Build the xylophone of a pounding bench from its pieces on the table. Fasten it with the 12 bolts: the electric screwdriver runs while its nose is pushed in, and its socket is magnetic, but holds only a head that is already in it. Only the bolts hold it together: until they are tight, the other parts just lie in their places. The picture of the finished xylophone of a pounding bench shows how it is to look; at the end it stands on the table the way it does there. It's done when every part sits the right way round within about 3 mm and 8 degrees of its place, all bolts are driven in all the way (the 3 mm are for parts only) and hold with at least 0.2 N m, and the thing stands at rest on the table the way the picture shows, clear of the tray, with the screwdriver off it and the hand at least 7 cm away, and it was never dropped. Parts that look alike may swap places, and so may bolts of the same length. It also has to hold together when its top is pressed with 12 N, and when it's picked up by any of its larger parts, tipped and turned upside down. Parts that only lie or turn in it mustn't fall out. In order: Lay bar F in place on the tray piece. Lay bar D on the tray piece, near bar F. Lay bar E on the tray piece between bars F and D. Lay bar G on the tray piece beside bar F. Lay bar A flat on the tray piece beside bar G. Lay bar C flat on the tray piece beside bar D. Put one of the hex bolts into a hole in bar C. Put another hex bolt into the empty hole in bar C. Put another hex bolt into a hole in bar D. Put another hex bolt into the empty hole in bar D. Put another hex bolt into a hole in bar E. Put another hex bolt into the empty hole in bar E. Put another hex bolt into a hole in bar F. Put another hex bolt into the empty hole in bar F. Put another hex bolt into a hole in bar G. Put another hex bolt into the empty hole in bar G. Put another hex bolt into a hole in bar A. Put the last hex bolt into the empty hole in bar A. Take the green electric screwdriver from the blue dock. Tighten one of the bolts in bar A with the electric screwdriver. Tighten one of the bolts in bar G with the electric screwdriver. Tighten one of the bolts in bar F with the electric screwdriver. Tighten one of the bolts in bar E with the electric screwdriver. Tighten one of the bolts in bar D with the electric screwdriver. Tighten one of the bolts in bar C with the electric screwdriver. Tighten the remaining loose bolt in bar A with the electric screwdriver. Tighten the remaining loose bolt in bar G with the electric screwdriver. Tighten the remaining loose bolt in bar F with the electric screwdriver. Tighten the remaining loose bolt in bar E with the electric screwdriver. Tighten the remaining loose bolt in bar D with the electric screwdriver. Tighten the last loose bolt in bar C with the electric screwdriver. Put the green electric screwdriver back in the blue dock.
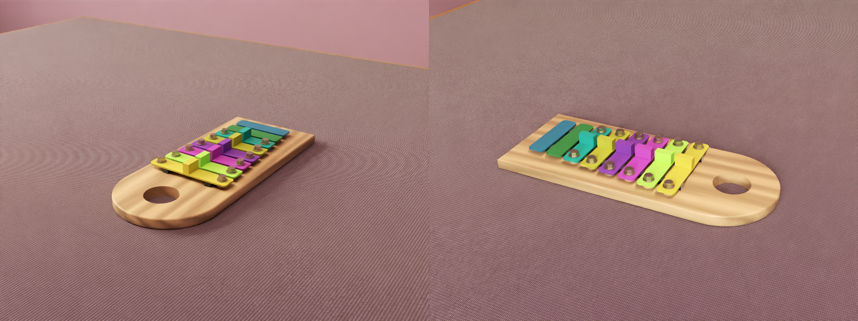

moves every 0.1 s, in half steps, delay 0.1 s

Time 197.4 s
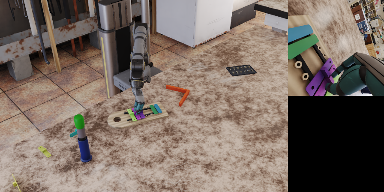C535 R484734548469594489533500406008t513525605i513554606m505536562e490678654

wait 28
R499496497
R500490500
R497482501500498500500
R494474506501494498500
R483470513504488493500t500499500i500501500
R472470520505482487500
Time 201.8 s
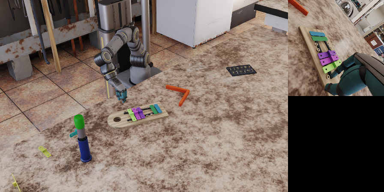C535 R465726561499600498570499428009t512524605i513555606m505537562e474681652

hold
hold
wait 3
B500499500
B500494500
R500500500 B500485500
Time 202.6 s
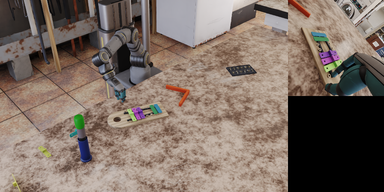C535 R464726562500600500571500429009t512524605i513555606m505537562e473682650

B500475500
B500465500
B500457500
B500450500
B500444500
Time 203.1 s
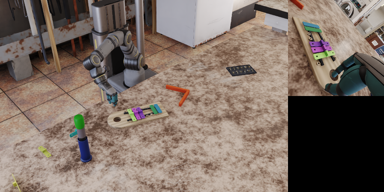C535 R451726551500600500571500429009t512524605i513555606m505537562e458682637

B501438500
B501434500
B500431499
B500430499
B500431500
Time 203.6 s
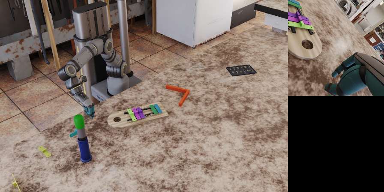C535 R428726530500600500571500429009t512524605i513555606m505537562e437682619

B500433500
B500435500
B501439500
B501445500
B500453500
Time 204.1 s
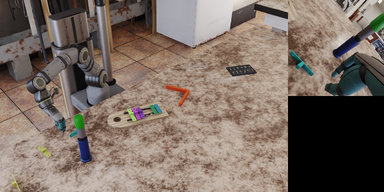C535 R398726505500600500571500429009t512524605i513555606m505537562e406682592

B500461500
B500469500
B500478500
B500487500
hold
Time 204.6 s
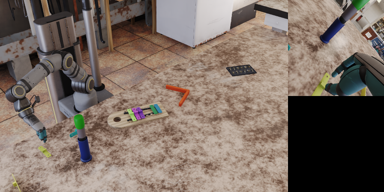C535 R385726493500600500571500429009t512524605i513555606m505537562e394682582

hold
hold
hold
hold
hold
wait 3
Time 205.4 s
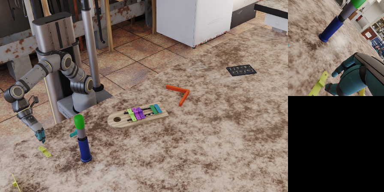C535 R385726493500600500571500429009t512524605i513555606m505537562e394682582

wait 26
R502508497
R503518495
R505534491
R506548490
R506554490
R505550491
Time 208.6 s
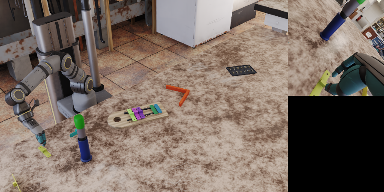C535 R386730492500600500571500429009t512524605i513555606m505537562e394682581

R503538495500498500500
R502526497
R501516498
hold
hold
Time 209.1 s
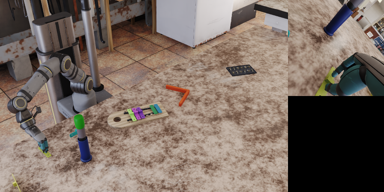C535 R386738491500600500571500430009t512524605i513555606m505537562e394683579

hold
Rt500503500i500497500
Rt500506500i500494500
Ri500494500
Rt500505500i500493500
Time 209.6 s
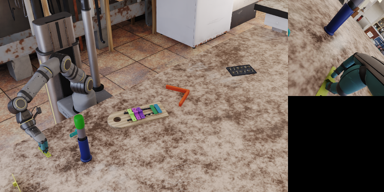C535 R386738491500600500571500430003t513528605i513550606m505537562e394683579

Rt500505500i501493500
Rt500505500i501493499
Rt500504499i501495498
Rt501504498i501495498m500500498
Rm500500497
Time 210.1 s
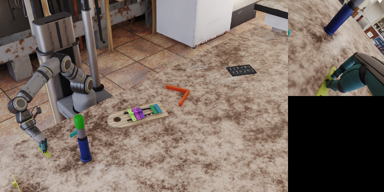C535 R386738491500600500571500430000t513530605i514547606m505537562e394683579

hold
Rm500500498
Rm500500498
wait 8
R502496501
R502490501
R505480503
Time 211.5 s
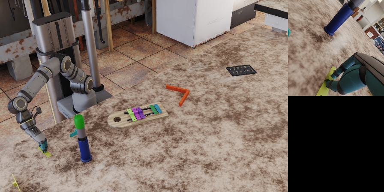C535 R386738491500600500571500430000t513530605i514546606m505537558e394683580

R512466507500502500500
R527452514500504500500
R546440525500506500500
R567440536500508500500
R588446548500510500500
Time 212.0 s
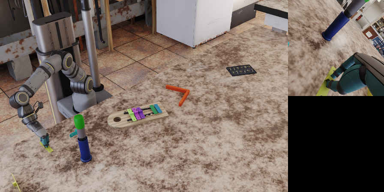C535 R391730494500600500570499428000t513530605i514546606m505537558e398679585

R603460557502512501500
R613476565502512501500
R619488569500514500500
R621496570500514500500
R623498571501514498500
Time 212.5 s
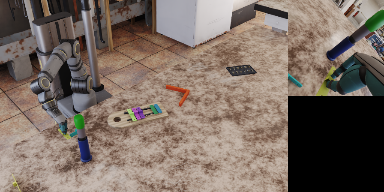C535 R413724506500600500563500422000t513530605i514546606m505537558e405672604

R624498569501514498500
R624498569500514500500
R625500568500514500500
R625500568500514500500
R625500568500514500500
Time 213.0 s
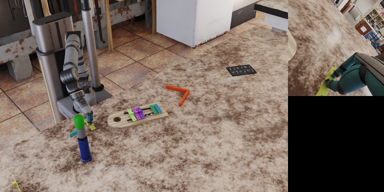C535 R438723520500600500555500416000t513530605i514546606m505537558e408671618

R627498569500514500500
R626498570501514498500
R624500569501514498500
R623500571501514498500
R622502568500514500500e521502501
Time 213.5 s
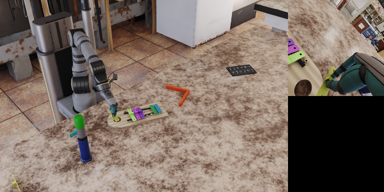C535 R461723533500600500547500412000t513530605i514546606m505537558e409672623

R622506568500514500500
R617510565501514498500
R606516561501512498500
R589518551501512498500
R568518538
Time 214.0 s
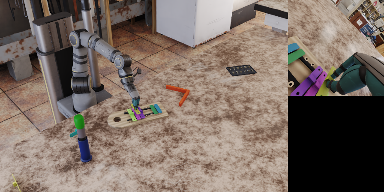C535 R485725547499600500538501408000t513530605i514546606m505537558e413672620

R546514525499506497500
R525508513
hold
hold
hold
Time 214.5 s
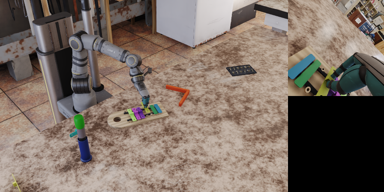C535 R494728552500600500534500406000t513530604i514546606m505537558e414672612

hold
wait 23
Ri500496499
hold
Rt501505499
hold
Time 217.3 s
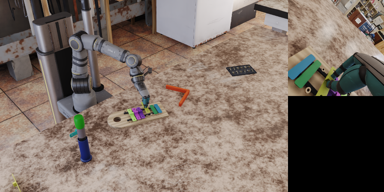C535 R495728552500600500534500406000t513530604i513547606m505537558e414672612

hold
Rt501504499
R499504497
R498512496
R496520495502502501500t500504499
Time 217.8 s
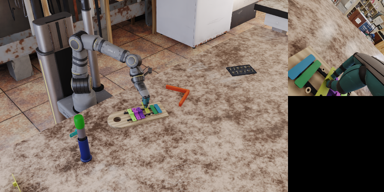C535 R494728552500600500534500406000t513530605i513547606m505537558e414672612

R496528495
R496530495
R498524496
R499516497
hold
